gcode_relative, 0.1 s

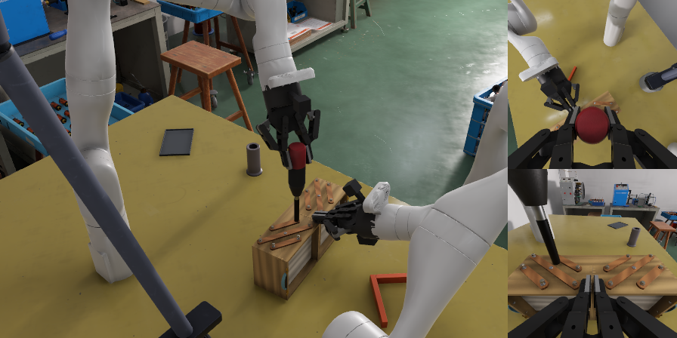R 389 -31 144, -13 92 -36, 99 14 0, 4. L 331 2 332, -20 -46 -87, -91 40 0, 35. Camera -348 -544 945, 57 56 -60, 68 -73 -4

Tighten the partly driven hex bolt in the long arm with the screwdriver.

T1 G91 G1 X0.0 Y0.0 Z0.0 A0.0 B0.0 C0.0 S7.0
T2 G91 G1 X-14.3 Y6.8 Z1.0 A0.0 B0.0 C0.0 S20.5
